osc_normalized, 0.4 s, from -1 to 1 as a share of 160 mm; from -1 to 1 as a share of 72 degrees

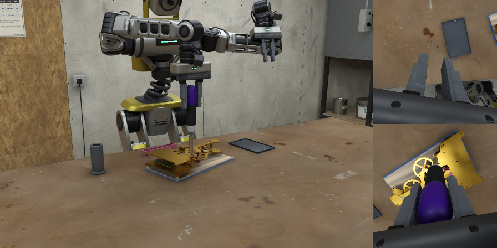R 592 -155 219, 2 1 -100, -1 -100 -1, 35. L 397 288 316, 41 -11 -91, -26 -97 0, 20. Base. Camera 1575 -684 450, -86 45 -25, 46 89 -1

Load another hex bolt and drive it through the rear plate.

[-0.001, 0.001, 0.024, 0.000, 0.000, 0.000, 1.00, 0.000, 0.000, 0.000, 0.000, 0.000, 0.000, 0.64, 0.000, 0.000, 0.000]
